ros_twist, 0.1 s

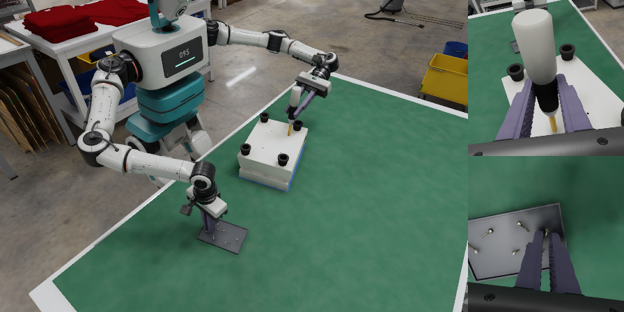R 527 -323 15, 0 2 -100, -100 7 0, 10. L 535 156 219, -8 -89 -45, -100 10 0, 29. Base. Camera 917 -694 840, -45 58 -68, 79 61 0

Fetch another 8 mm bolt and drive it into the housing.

right_twist: {linear: {x: 0.000, y: 0.000, z: 0.000}, angular: {x: 0.00, y: 0.00, z: 0.00}}
right_gripper: {position: 0.000}
left_twist: {linear: {x: 0.000, y: 0.000, z: 0.000}, angular: {x: 0.00, y: 0.00, z: 0.00}}
left_gripper: {position: 0.000}
cmd_vel: {linear: {x: 0.000, y: 0.000}, angular: {z: 0.00}}
